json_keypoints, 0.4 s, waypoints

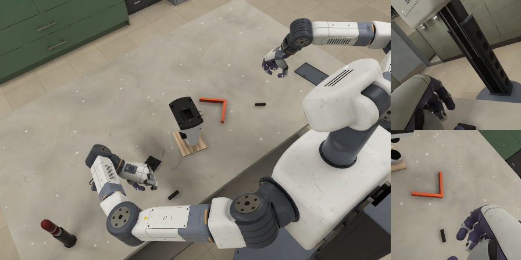R 469 -279 293, -26 -4 -97, 95 17 -26, 14, tips 17 26 107, 17 67 107, 6 43 74, -10 40 66, -22 39 59. L 457 344 114, -29 -17 -94, 68 65 -33, 14, tips 17 -27 107, 17 -68 107, 6 -43 75, -10 -40 66, -21 -39 59. Base. Camera -70 442 1165, 49 -30 -81, -59 -80 -6
{"right": {"points": [500.2, -273.6, 408.5, 453.0, -281.5, 297.2, 485.2, -275.8, 288.3], "thumb": [17.3, 26.3, 106.5], "index": [17.3, 67.1, 107.3], "middle": [6.3, 43.2, 74.3], "ring": [-9.8, 39.7, 65.5], "little": [-21.5, 39.3, 59.2]}, "left": {"points": [492.2, 365.0, 226.9, 468.5, 355.3, 108.5, 445.4, 333.3, 119.8], "thumb": [17.4, -26.6, 106.6], "index": [17.2, -67.7, 107.3], "middle": [6.5, -43.3, 74.6], "ring": [-10.0, -40.1, 65.8], "little": [-21.4, -39.1, 59.1]}, "base": [0.0, 0.0, 0.000]}

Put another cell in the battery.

{"right": {"points": [500.2, -273.6, 408.4, 453.1, -281.5, 297.0, 485.3, -275.7, 288.1], "index": [17.3, 67.0, 107.2], "middle": [6.3, 43.2, 74.5], "ring": [-9.8, 39.7, 65.2], "little": [-21.4, 39.4, 58.4]}, "left": {"points": [457.1, 299.3, 177.8, 456.6, 296.9, 56.7, 424.9, 287.0, 61.7], "thumb": [16.7, -26.6, 106.2], "index": [17.0, -67.7, 107.3], "middle": [6.5, -43.3, 74.7], "ring": [-10.1, -40.2, 65.7], "little": [-21.5, -39.1, 59.6]}}
